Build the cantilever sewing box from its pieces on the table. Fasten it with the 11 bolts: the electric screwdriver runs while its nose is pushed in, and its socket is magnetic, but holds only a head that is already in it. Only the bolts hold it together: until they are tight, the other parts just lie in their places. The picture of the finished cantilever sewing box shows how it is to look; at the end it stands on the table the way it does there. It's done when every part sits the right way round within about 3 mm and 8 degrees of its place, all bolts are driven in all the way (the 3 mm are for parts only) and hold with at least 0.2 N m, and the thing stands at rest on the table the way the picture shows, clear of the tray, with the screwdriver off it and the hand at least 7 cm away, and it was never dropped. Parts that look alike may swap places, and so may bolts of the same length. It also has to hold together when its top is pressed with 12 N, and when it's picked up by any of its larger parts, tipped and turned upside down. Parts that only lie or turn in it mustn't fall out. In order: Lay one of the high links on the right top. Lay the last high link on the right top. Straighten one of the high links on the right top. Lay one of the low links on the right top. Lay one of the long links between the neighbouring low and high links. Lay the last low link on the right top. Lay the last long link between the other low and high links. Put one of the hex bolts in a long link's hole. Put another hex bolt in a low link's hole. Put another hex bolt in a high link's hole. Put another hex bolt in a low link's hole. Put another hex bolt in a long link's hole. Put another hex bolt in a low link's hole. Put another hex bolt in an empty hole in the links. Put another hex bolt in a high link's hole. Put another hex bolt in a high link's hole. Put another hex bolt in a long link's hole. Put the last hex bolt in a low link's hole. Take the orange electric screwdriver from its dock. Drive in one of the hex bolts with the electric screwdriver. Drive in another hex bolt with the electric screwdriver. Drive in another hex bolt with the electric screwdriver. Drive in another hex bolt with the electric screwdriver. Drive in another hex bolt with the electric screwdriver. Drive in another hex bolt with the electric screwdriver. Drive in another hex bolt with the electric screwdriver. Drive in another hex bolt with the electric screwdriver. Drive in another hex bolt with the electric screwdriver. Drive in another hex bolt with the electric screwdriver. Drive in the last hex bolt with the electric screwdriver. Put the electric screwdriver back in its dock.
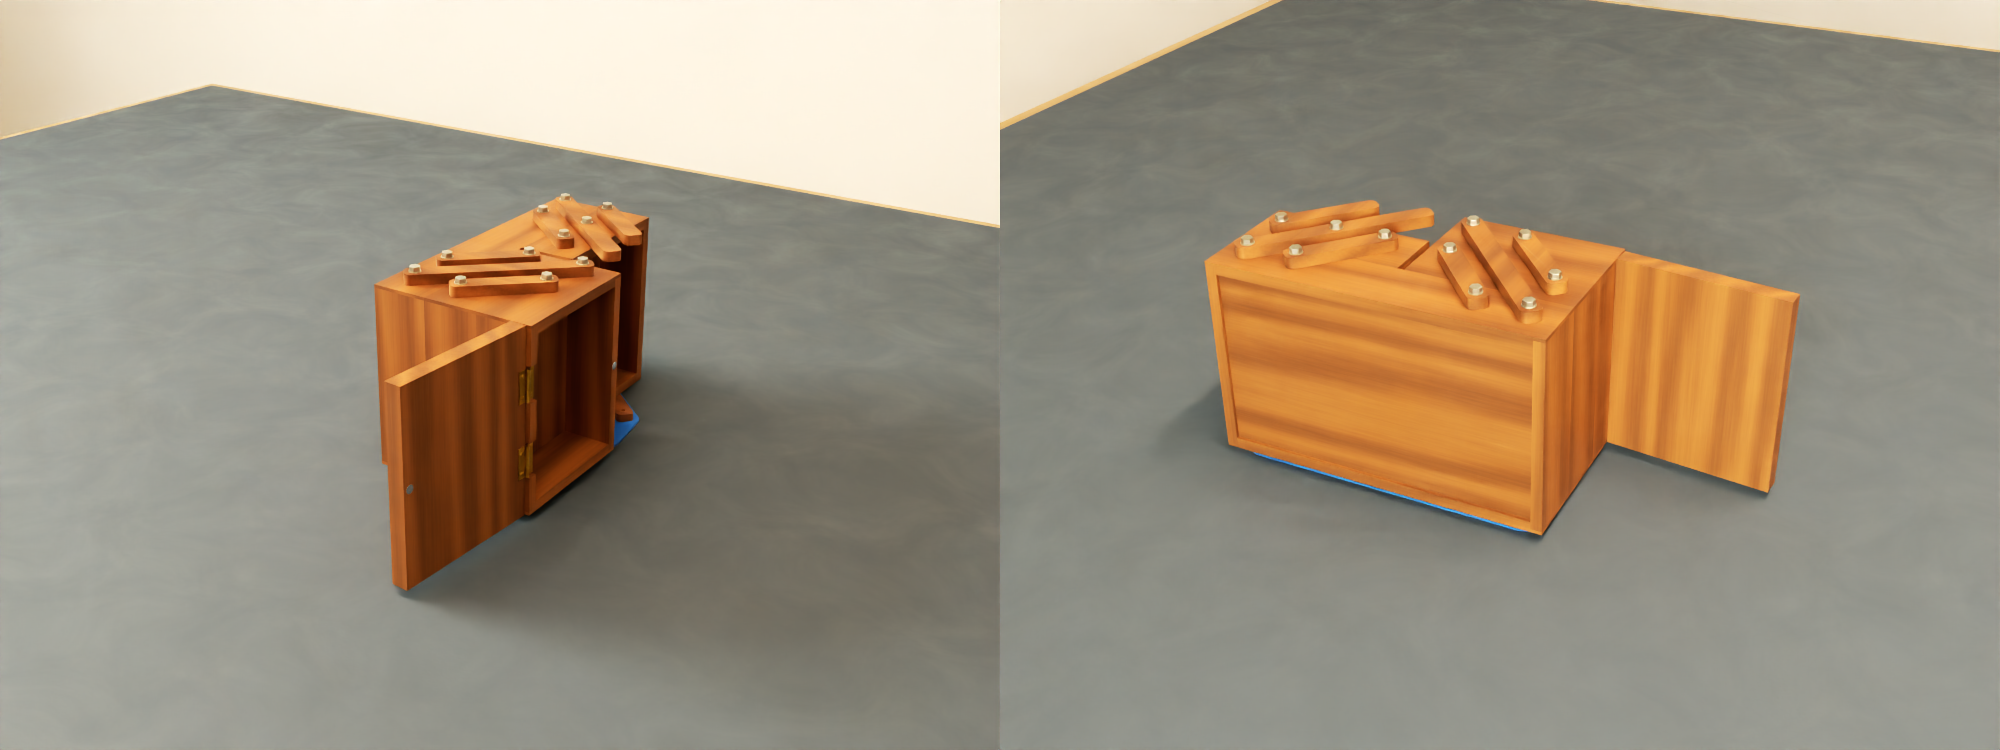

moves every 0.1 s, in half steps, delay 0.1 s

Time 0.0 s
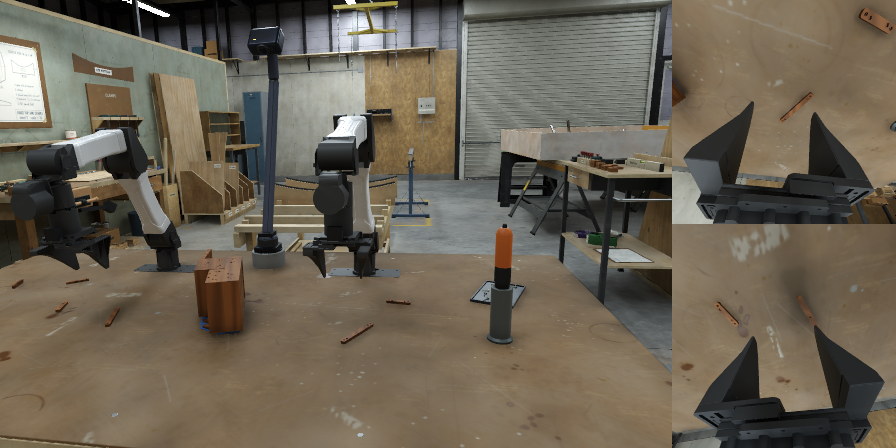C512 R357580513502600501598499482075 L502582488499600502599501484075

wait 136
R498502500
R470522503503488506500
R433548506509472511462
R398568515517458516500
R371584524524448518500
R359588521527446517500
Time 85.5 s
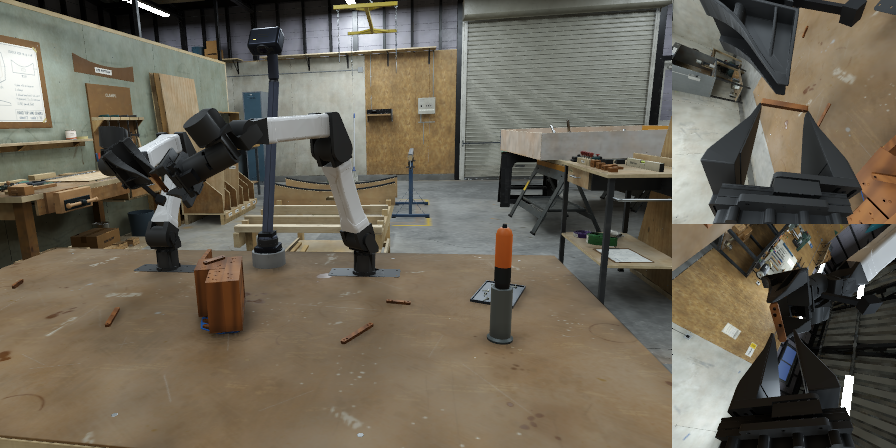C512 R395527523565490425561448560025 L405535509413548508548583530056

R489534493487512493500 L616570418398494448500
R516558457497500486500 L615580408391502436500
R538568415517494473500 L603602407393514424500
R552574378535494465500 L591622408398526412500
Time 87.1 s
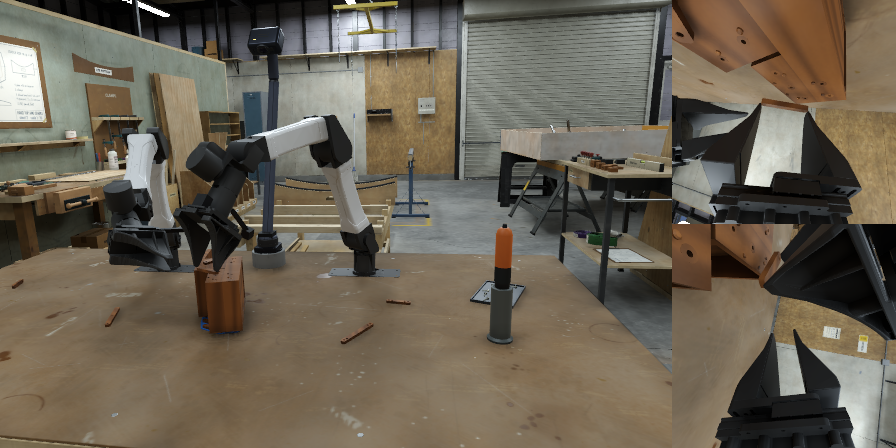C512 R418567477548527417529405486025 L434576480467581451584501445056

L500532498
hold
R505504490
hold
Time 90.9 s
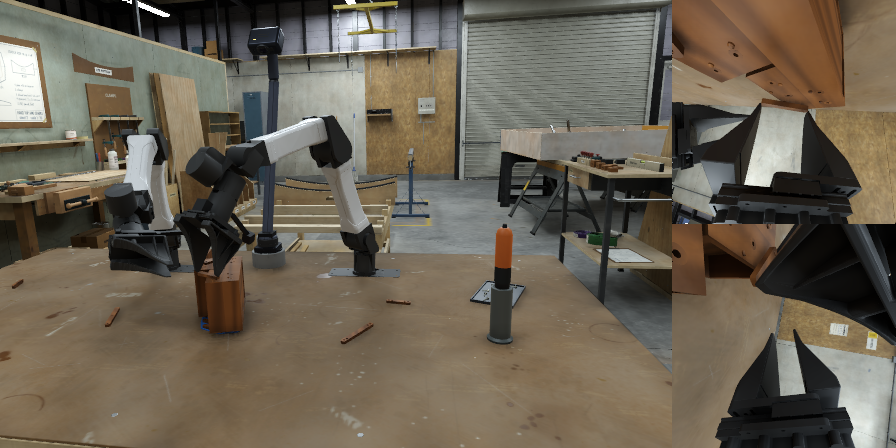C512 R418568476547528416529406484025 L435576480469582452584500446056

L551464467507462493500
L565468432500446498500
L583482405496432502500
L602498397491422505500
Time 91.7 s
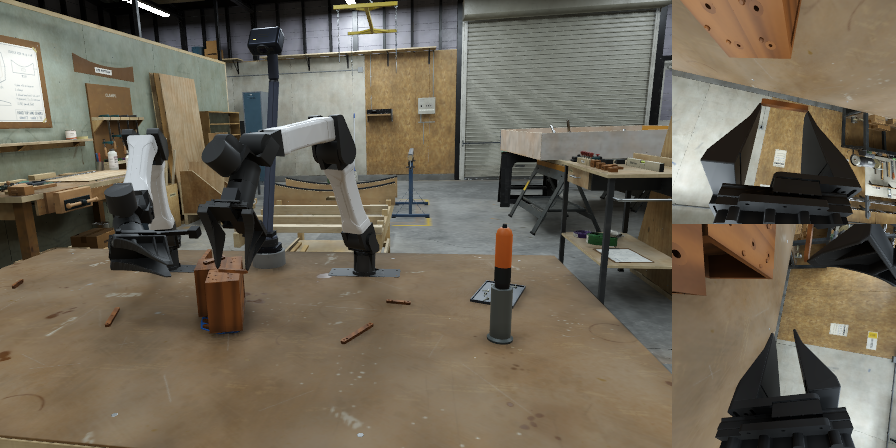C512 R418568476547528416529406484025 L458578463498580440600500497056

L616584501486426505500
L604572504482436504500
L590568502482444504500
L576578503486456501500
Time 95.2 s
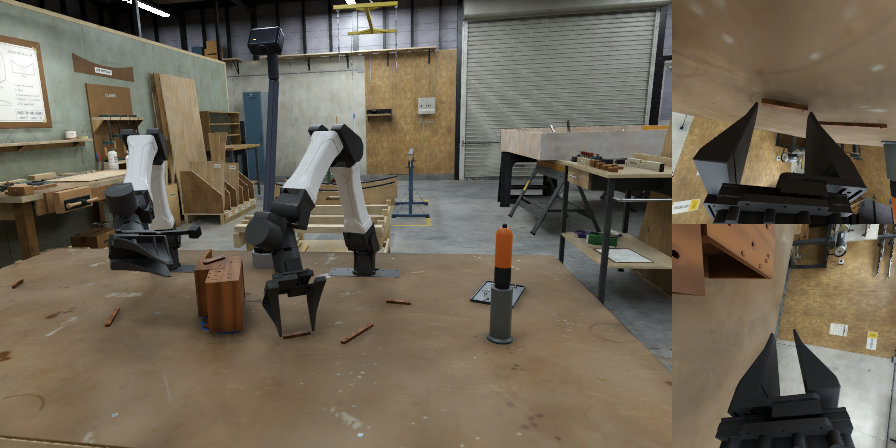C512 R418568476547528416529405484025 L480606470524580444594496534070

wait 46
L500480496496500504500
L499474494494500503500
L497470494
L495464493491500505500
L498472500500508502500
L503488510514520495500
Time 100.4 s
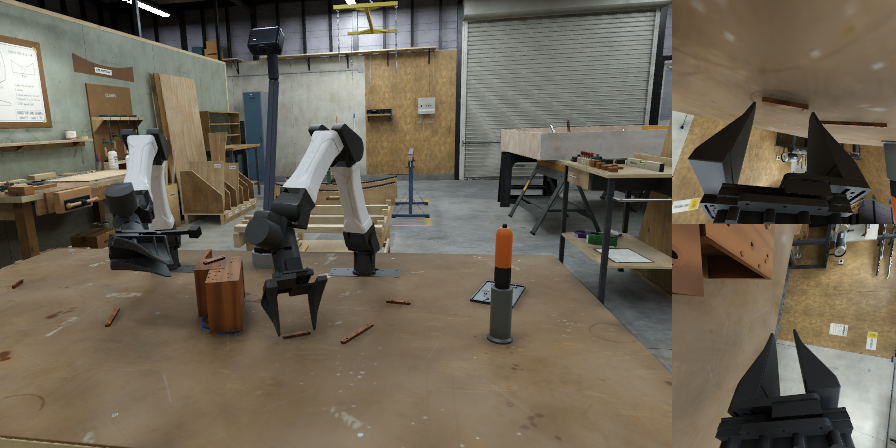C512 R418568476547528416528405484025 L479605470523579444594497534070

L506498521529538489500
L506500525541554486500
L504498522548570484500
L502500520552584483500
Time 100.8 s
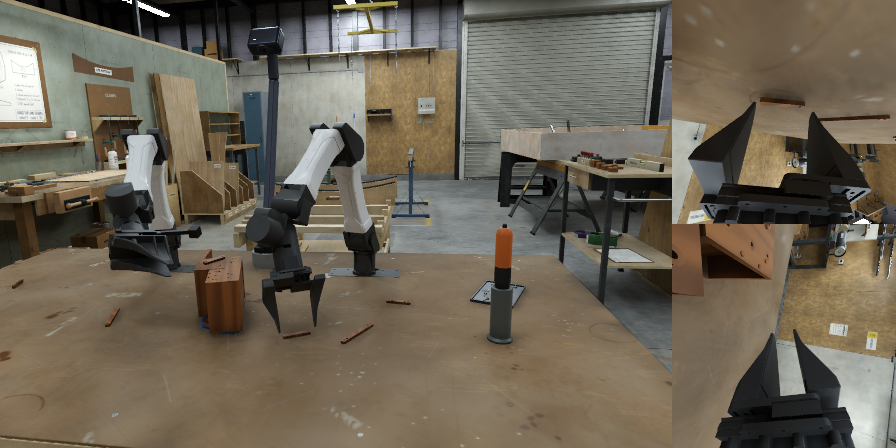C512 R418568476547528416528405484025 L480603471517585450598489514070

L502508524558600483460
L499514528562616486460
L498512526561628492460
L498510522557636497500
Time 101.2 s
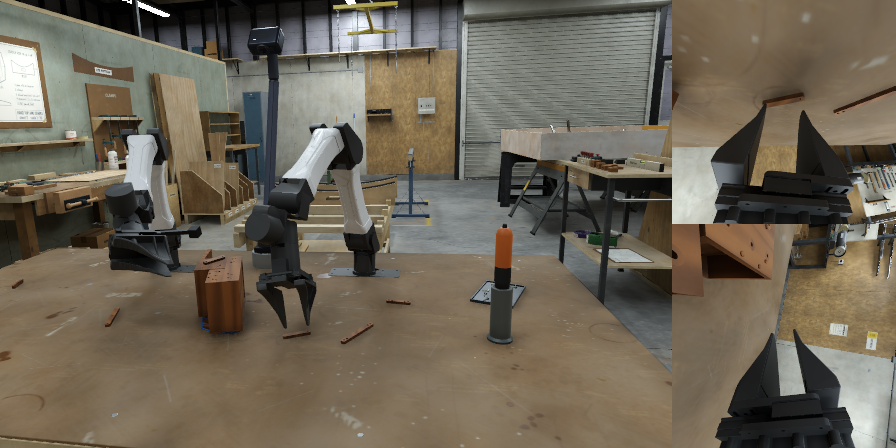C512 R418568476547528416528405484025 L479603472506593463595484475026

L495508516552636505500
L493508511543634512500
L493508505535620517500
L496510504528604521500
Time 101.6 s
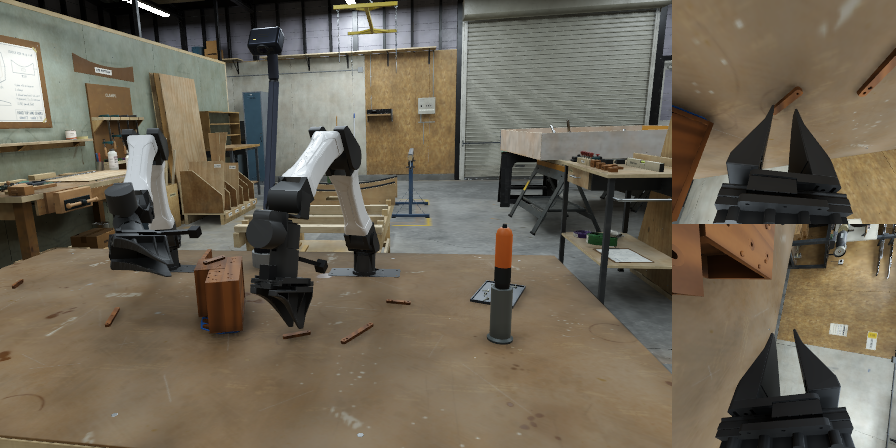C512 R418568476547528416528405484025 L478603472487598484563496423026

L498512502520584520500
L498514498514562517500
L498520500511544513500
L498530502
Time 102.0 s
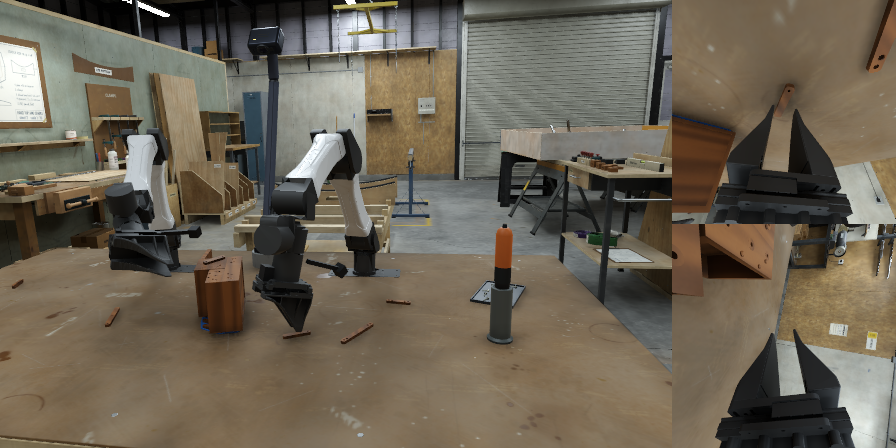C512 R418568476547528416528405484025 L478604471478597494542504409026

L498534502
L500534504508512503500
L502532504
L504532504
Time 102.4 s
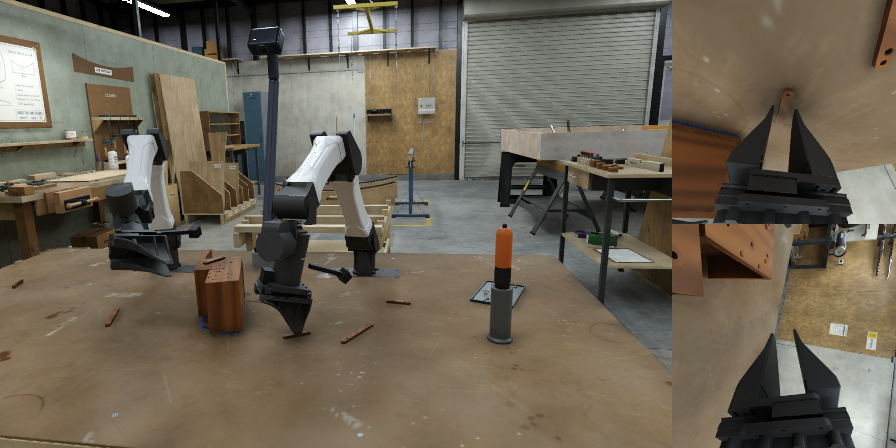C512 R418567476547528416528405484025 L478606472477597498536506407026

L504532504508504501500
L503530506
hold
hold
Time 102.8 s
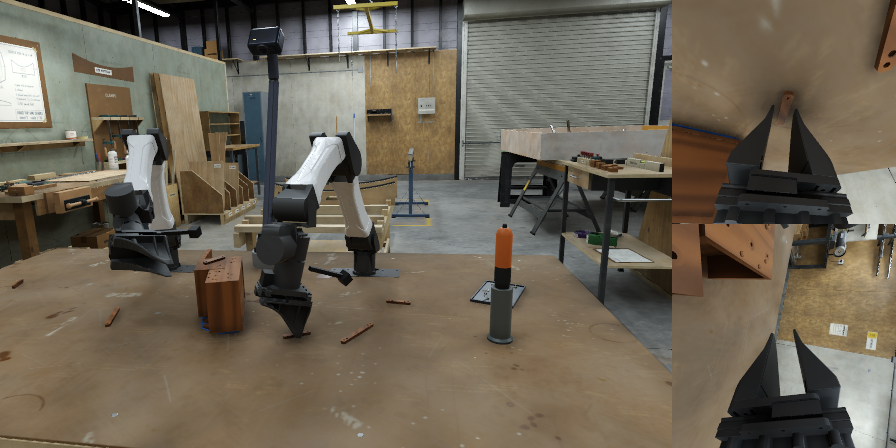C512 R418567476547528416528405484025 L478607472477597498535507407026

hold
hold
hold
hold
hold
hold
hold
hold
hold
hold
hold
hold
hold
hold
hold
hold
hold
hold
hold
hold
hold
L502512502502502500500
L498492498498500502474
L498484496496500502500
L498482496
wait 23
R478530522510498521500 L498478496496500502500
R440564563515490558515 L497472494494500503500
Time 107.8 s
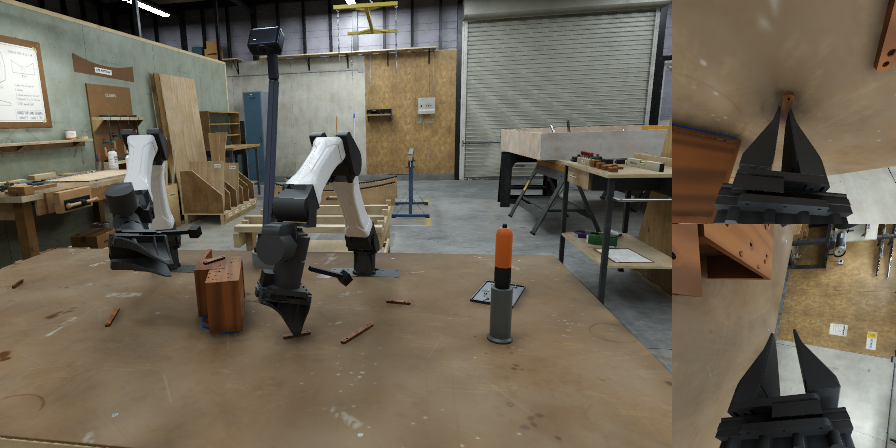C512 R418567476547528416528405484025 L478606472477597498535506407009

R409562596512480589500 L495468493492500503500
R391526614502468609500 L497464492
R384490622493456618500 L500454496494496501500
R392476623491442622500 L508442505496490498500
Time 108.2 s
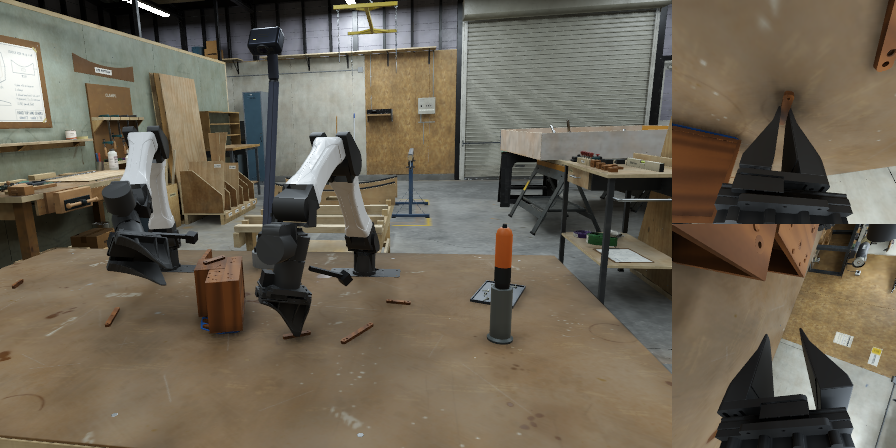C512 R407571486540545420561422486040 L478606472477597497535506407009

R400480627496430624500 L506424519503482494500
R402484629500422627500 L497404532505474490500
R399484631503418621500 L482384543505466488500
R397480631504418613500 L465366555503458488500
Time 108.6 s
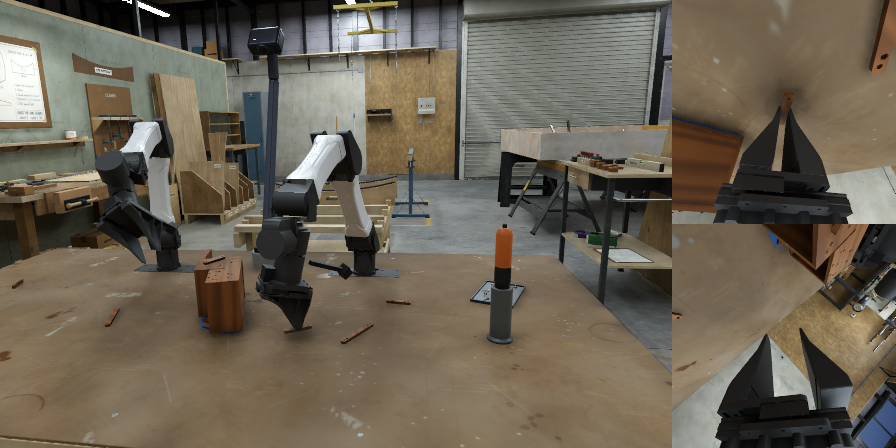C512 R398566498535558427589456508040 L479601473479598499540507409009

R402470619503428595500 L447354569501452488500
R412462602501442576500 L434352578499446488500
R428462580499460554500 L426366581499442488500
R444464557496476538500 L418392583501440486500
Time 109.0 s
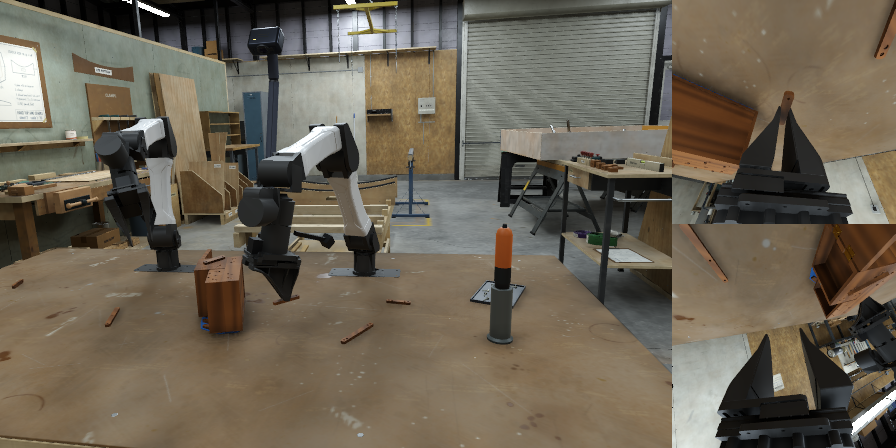C512 R386561513529572437592496538040 L469583481484599495556505418009

R460474536 L410414580501440488500
R472480521 L400428579497444494500
L392444578492452499500
L388458580487462507500
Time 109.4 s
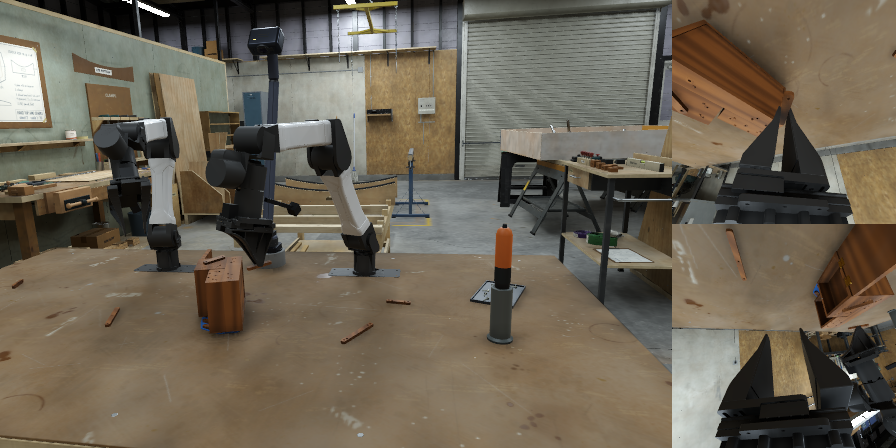C512 R383560518527574438590503543040 L456571490485598489570503429009

L395480575487472509500
L408500566489480507500
L431512546491486507500
L461524529494488503500
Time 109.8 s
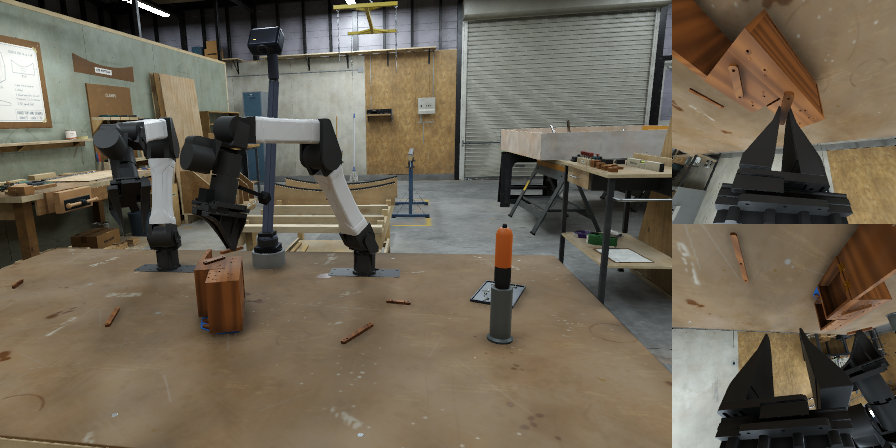C512 R382560518526575439590504544040 L439569503484597485576502435009

L485528515496490500500
L500522504
L502510498494492501500
L500500498494494503500
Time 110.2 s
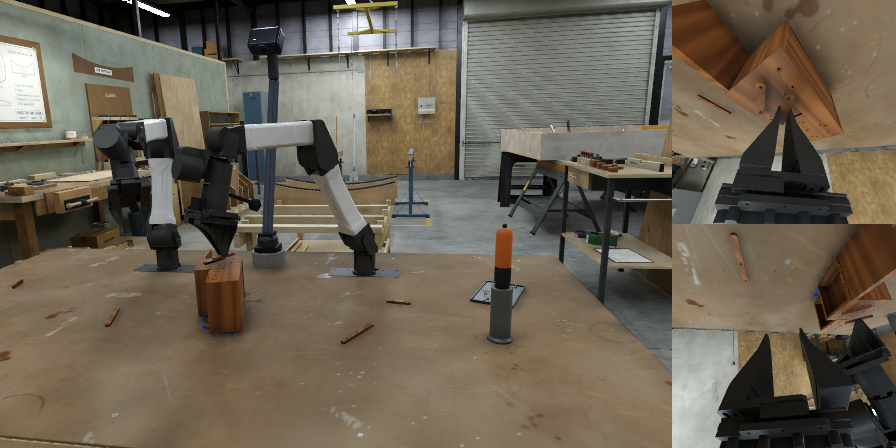C512 R382560518526575439590504544040 L438576505487598486577501436009

L500490498
hold
hold
hold
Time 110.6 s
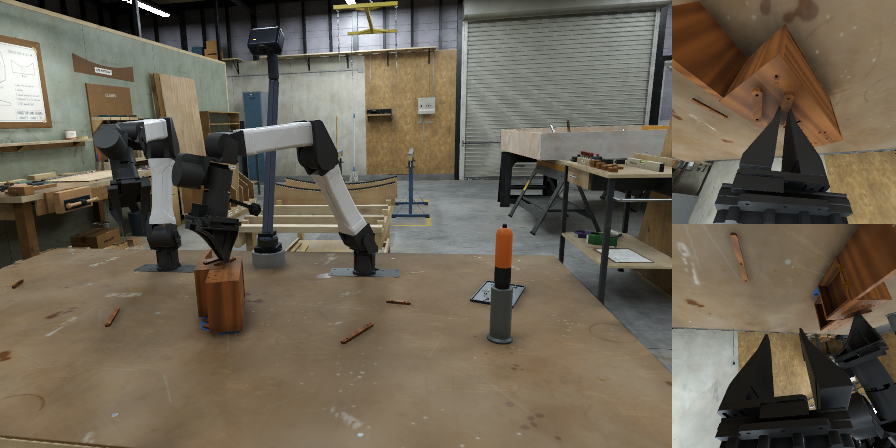C512 R382560518526575439590504544040 L438577505487598486577501437009

hold
L500484498
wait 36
L502486498496496502500
L506492497496494498500
L510496497497494494500
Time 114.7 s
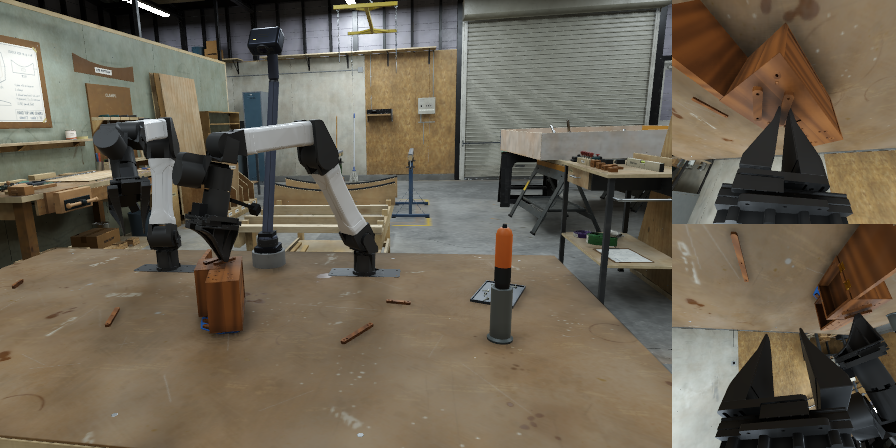C512 R382559518526575439590504544040 L438577505487598485578501437009

L512496497
hold
hold
hold
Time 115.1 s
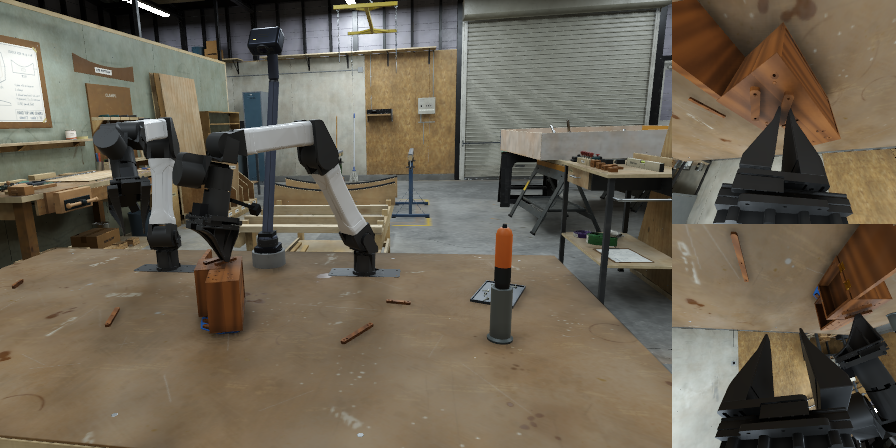C512 R382559518526575439590504544040 L439577505489598485578499438009

L506496501
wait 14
L500500500500498498500
L494506497
L494508495502500500500
L494510495
hold
L494512495502500498500
L496516498
L498522498504500496500
L498526496503502494500
L499528490501504494500
L495528491500504496500
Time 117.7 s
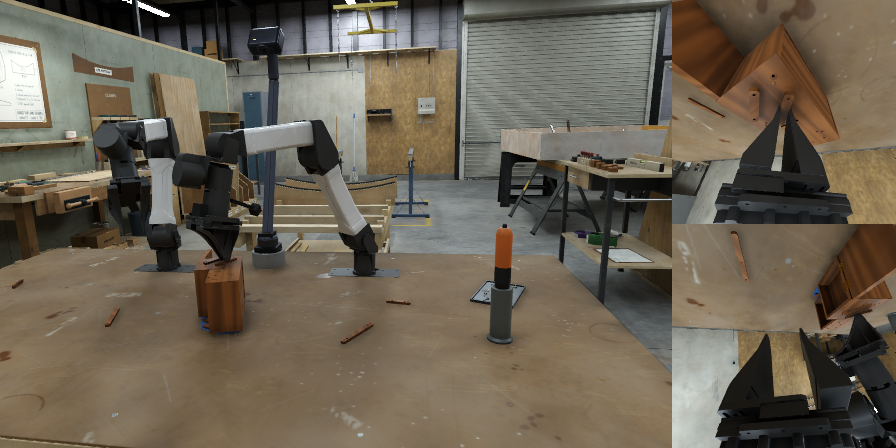C512 R382559518526575439590504544040 L439577505489598485578499437009

L488528497504506500500
L482528498506502503500
L478528498506496505500
L483528490502494502500
L488528483496492500500
L490528477492496497500
L490528475492502497500
L488528483496506500500
L480528494504508504500
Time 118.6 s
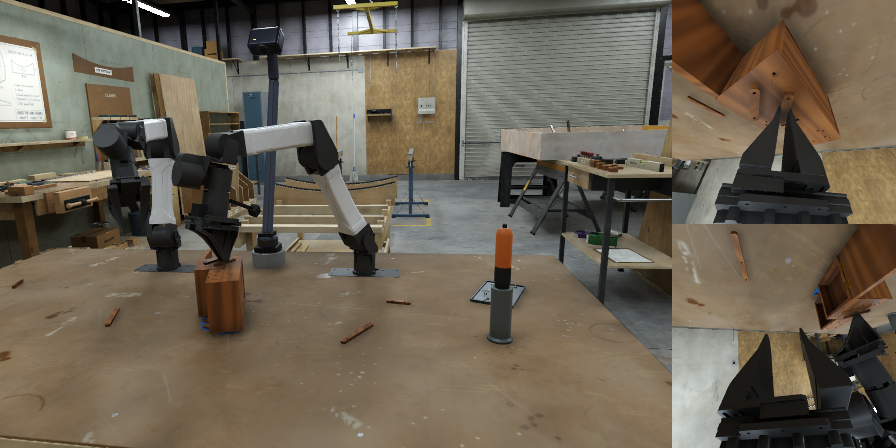C512 R382559518526575439590504544040 L438577504488598483578499438009

L474528498507504509500
L470528499507498509500
L486534503508496501500
L511540507507494487500
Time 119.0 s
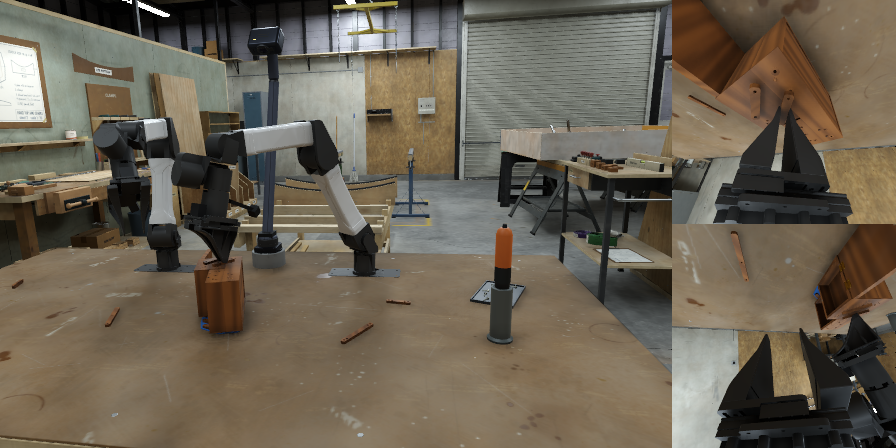C512 R382559518526574439590504544040 L437577504487598484578500437009

L519544510510498483500
L519544514513500485500
L517542514
L515536509511500487500
L515534509509498487500
L515532509
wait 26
L513526507507498491500
L508498505502500498500
L502470502495500506500
L502464502493500507500
L504462502
L512468503494500503500
L520476506494498499500
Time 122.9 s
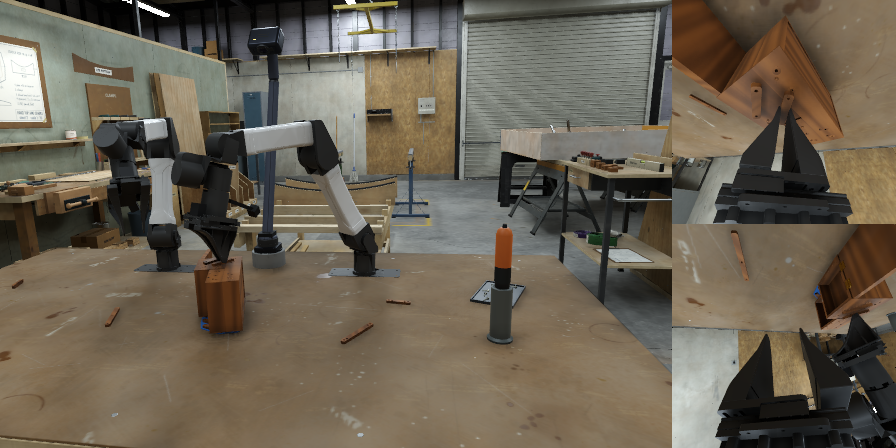C512 R382559518526574439590504544040 L438576504486598483578500437009

hold
L520486506
hold
hold
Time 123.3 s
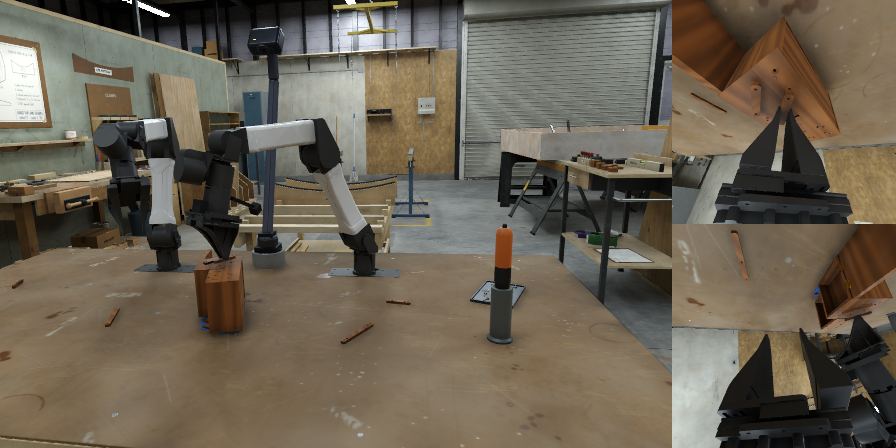C512 R382559518526574439590504544040 L439576504487598483578500437009

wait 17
L510492505500498498500
L505504507502496498500
L505508507504494498500
hold
L503516506504494496500
L503526506507494495500
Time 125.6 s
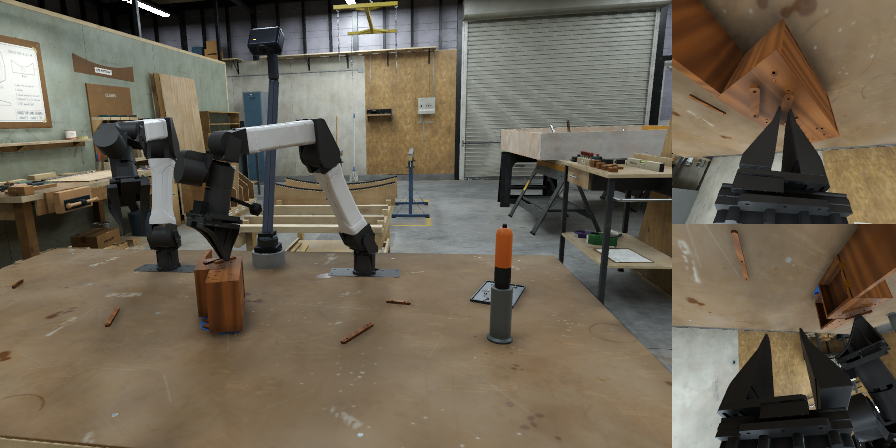C512 R382559518526574438590504544040 L439576505487598483578500438009

L502530502507496493500
L500528498507498495500
L499528494505500494500
L501530488501504494500
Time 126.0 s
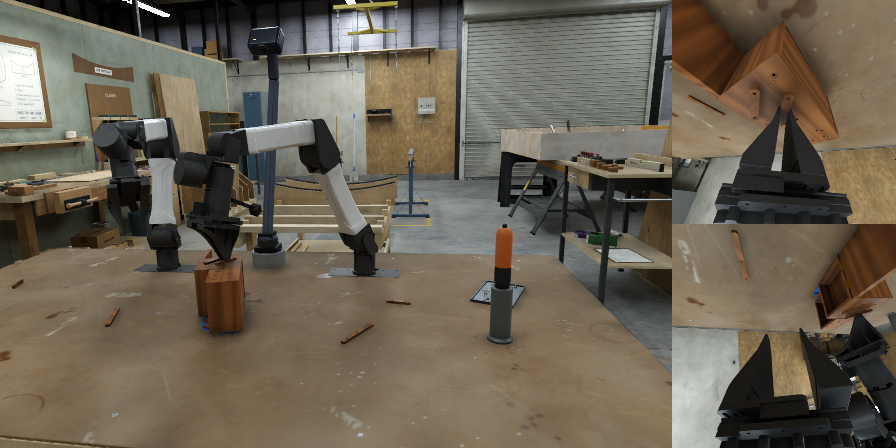C512 R382559518526574438590504544040 L439577505488598484579499438009

L497526490500504496500
L490526495504506500500
L484526497506502503500
L480526498506498505500
L483526492502494502500
L488526483496492500500
L492526477494496497500
L492526473492500497500
L486526479496504500500
L477528490501506506500
L471528493505504509500
L466528495505500511500
L480530496506496505500
L502536500507496493500
L512540505509498487500
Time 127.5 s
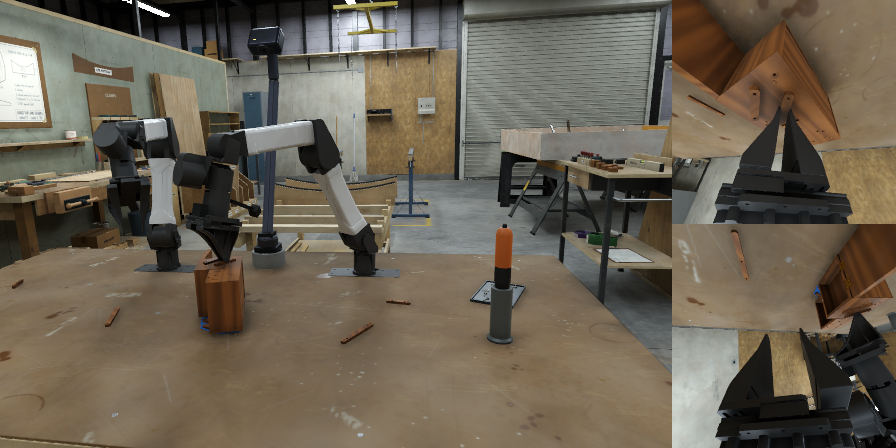C512 R382559518526574438590505544040 L438577504487598484579500438009

L511544509511502487500
L509542509511502489500
L508536505509500491500
L506532503
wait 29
L504518502505500494500
L502486500498500502500
L500468498495500508500
L498464498
L500466500
L504472502495500506500
L507486507498500502500
L508504505502500496500
L506518505505500494500
L506524505507500493500
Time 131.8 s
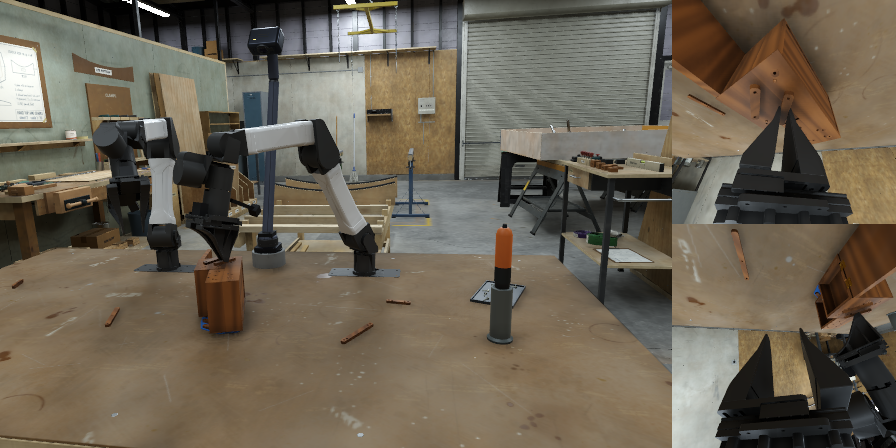C512 R382559518526574438590505544040 L438577504487598483579500438009

L506528505
L504526502
L504526498505500494500
L505528494503502492500
L503528492501504494500
L496528498504506498500
L492528501506504501500
L488528501508498503500
L488530497504494502500
L491530487498492498500
L496530482494494495500
L496530478492500495500
L492530481494504497500
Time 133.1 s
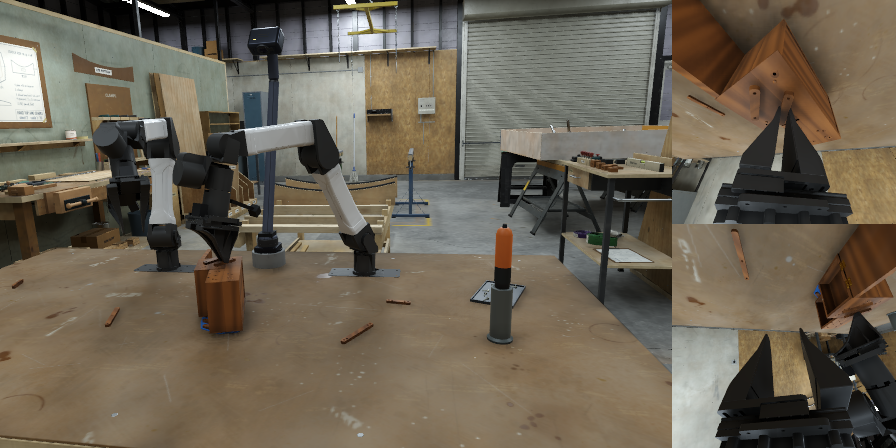C512 R382559518526574438590505544040 L438577504487598484578500438009

L483528488502506504500
L474528494503504508500
L470528495505500511500
L478532496505496507500
L500540498507494495500
L512544503507496487500
L511546507511500487500
L509546509511502489500
L507540507509500491500
L506536505
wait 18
L506520505505500494500
R494490503498500504500 L504492502498500502500
L504472500495500508500
L502468500493500507500
L504470502
L507474507496500504500
R492490503 L509490507500500500500
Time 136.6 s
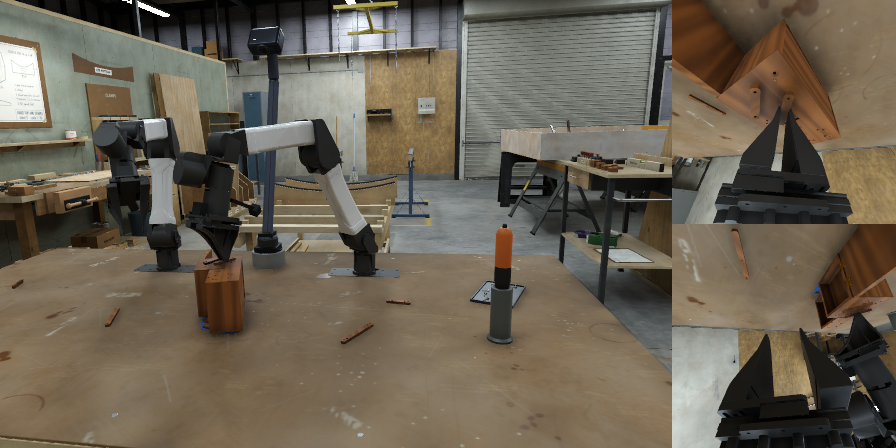C512 R382559518526574438590505544040 L438576504486598483578500438009

L509514507505500494500
L509530507507500493500
L507536507509500491500
L506534505
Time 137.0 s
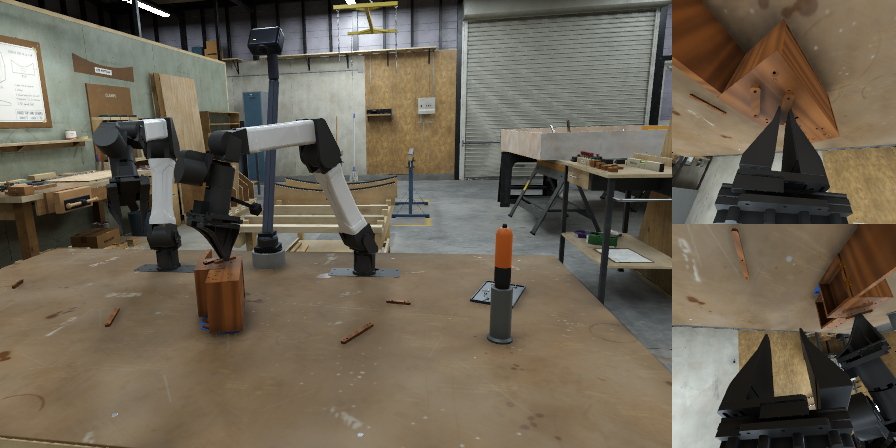C512 R382559518526574438590505544040 L439577505488598484578500438009

L500528500
L498526496505500494500
L499526490501502494500
L497528490501504494500
L489528493504506498500
L484528495506504501500
L480530496506498503500
L481530492504494502500
L486528483498492500500
L490528475494494497500
L491528471492500497500
L486528475494504499500
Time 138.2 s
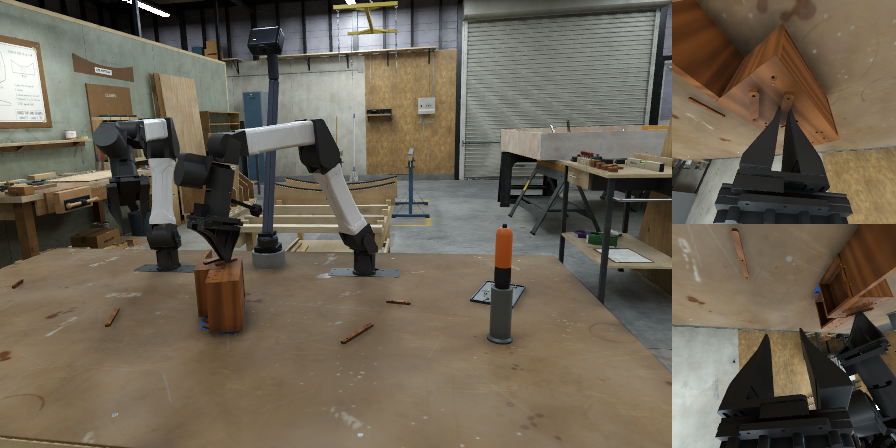C512 R382559518526574438590505544040 L439577505488598484578500437009

L477530484500506504500
L469530489503504508500
L465530491505500511500
L474534494505496507500
L496540496505494494500
L512544501507496487500
L513548507511500485500
L511546509511502487500
L510540505509500489500
L508536503
L508536503507498491500
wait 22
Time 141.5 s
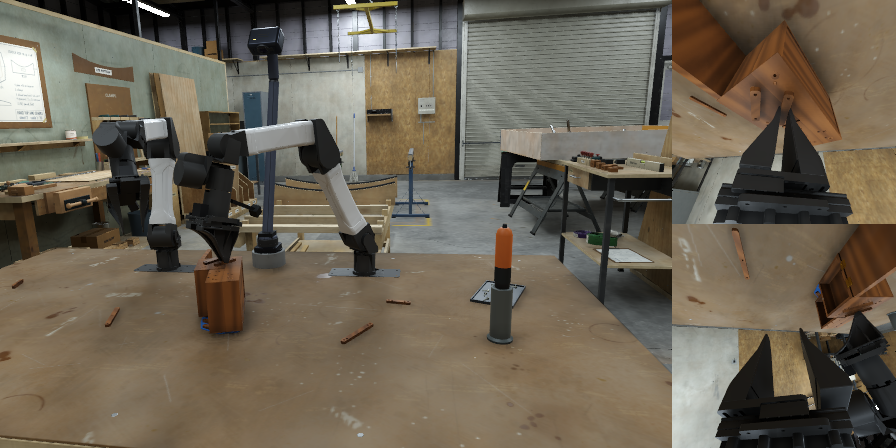C512 R382558518526574438590505544040 L438577505486598484578501437009

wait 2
L508528503
L506500503500500500500
L504476500495500506500
L502470500495500508500
L504470500
L508472501494500503500
L512480501494500499500
L512500501498498496500
L512518501501498490500
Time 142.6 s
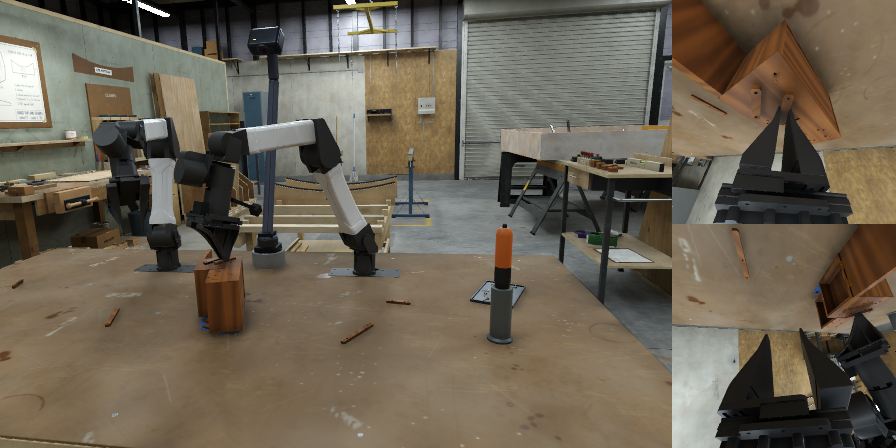C512 R382558518526574438590505544040 L439576505486598483578500437009

L512524501503498490500
L510528501505500490500
L506526501
L500524500507500495500
L494528501506498497500
